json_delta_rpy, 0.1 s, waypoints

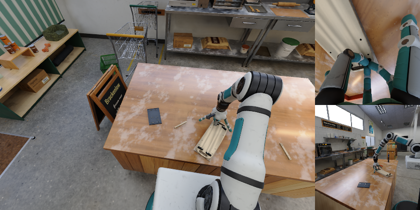R 605 -147 27, -6 -9 -99, 94 -33 -2, 3, tips 0 -9 132, 105 -35 135, 6 7 133, -7 8 133, -105 -34 136. Base. Camera 18 197 900, 61 9 -78, 15 -99 0

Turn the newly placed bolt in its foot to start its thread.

{"arm": {"position": {"x": 1.4, "y": 0.1, "z": 0.1}, "rotation": {"roll": -0.8, "pitch": -3.8, "yaw": -36.0}, "grip": 0.00, "thumb": {"thumb_x": 0.0, "thumb_y": 0.4, "thumb_z": 0.2}, "index": {"index_x": 0.1, "index_y": 0.4, "index_z": -0.6}, "middle": {"middle_x": -1.3, "middle_y": -0.8, "middle_z": -0.3}, "ring": {"ring_x": 1.0, "ring_y": -0.7, "ring_z": -0.7}, "little": {"little_x": -2.5, "little_y": -0.2, "little_z": -2.2}}, "base": {"forward": 0.0, "left": -0.2, "turn_left": 0.0}}
